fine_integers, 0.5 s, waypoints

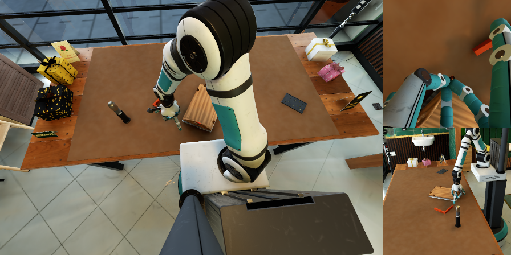R 385 262 88, -1 0 -100, 72 -69 0, 2, tips 0 -7 142, 94 -30 143, 7 7 144, -7 8 144, -89 -29 145. Base. Camera -1 183 836, 38 -4 -92, -10 -100 0
38543,26236,8833,28897,12294,-106,194,0,-686,14245,9404,-3047,14343,660,739,14376,-670,763,14374,-8890,-2889,14502,0,0,0

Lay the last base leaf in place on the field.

40270,21454,8770,31315,2230,-24,0,0,-580,14168,9372,-3032,14362,482,628,14302,-497,707,14311,-8910,-2918,14475,7,-1,4
